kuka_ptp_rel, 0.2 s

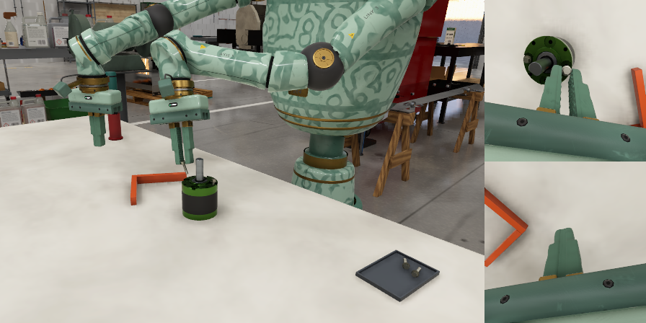R joints 67 35 -76 68 98 -94 29, 545 -274 102, 0 0 -100, 52 -86 0, 0. L joints 49 -14 -51 60 62 -135 128, 485 -13 113, 9 27 -96, 50 -84 -19, 11. Torso joints 380. Base. Camera 915 600 367, -66 -68 -33, -72 69 3

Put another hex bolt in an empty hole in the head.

L: PTP_REL {A1 0.13, A2 0.01, A3 -0.47, A4 -0.77, A5 -0.53, A6 1.36, A7 -0.70}
L: GRIP(0.4)
